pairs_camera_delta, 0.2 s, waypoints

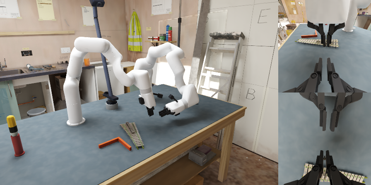R 74 127 1233, 20 90 39, 44 27 -85, 6. L 162 140 1272, -89 36 -28, -40 -30 87, 12. Camera 613, -2 -95 -31

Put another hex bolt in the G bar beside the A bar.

R: position x=-39 y=+10 z=+10 rotation rx=-0.2 ry=-5.4 rz=-1.5 grip=-6 | L: position x=+20 y=-14 z=+26 rotation rx=+4.7 ry=+0.3 rz=-4.3 grip=+3
